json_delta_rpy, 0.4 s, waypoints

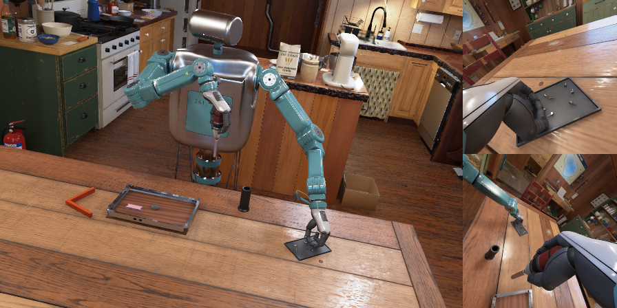R 428 95 346, 2 -3 -100, 59 81 -1, 25, tips 14 24 124, 23 65 125, 6 64 125. L 548 506 -1, 23 -25 -94, -73 -69 1, 0, tips 18 -39 106, 20 -52 108, 7 -44 68. Base. Camera 1771 295 911, -89 -9 -44, -16 98 12

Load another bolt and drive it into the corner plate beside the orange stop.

{"right": {"position": {"x": -0.1, "y": 0.1, "z": 1.0}, "grip": 0.11, "thumb": {"thumb_x": 3.2, "thumb_y": 35.0, "thumb_z": -13.9}, "index": {"index_x": -1.5, "index_y": -15.6, "index_z": -5.2}, "middle": {"middle_x": 0.1, "middle_y": -14.4, "middle_z": -6.2}}, "left": {"position": {"x": -0.6, "y": -0.9, "z": 10.4}, "rotation": {"roll": -0.1, "pitch": 0.0, "yaw": 0.0}, "thumb": {"thumb_x": 0.0, "thumb_y": -4.8, "thumb_z": -2.2}, "index": {"index_x": 0.9, "index_y": 5.0, "index_z": -3.2}, "middle": {"middle_x": 0.0, "middle_y": 0.0, "middle_z": -4.0}}, "base": {"forward": 0.1, "left": 0.1, "turn_left": 0.0}}
